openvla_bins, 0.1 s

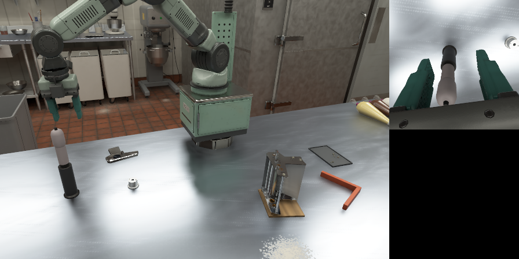R -393 -45 812, -1 85 53, 97 -12 21, 56. Camera 579, 1 -90 -44

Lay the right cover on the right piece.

130 130 134 128 141 133 151
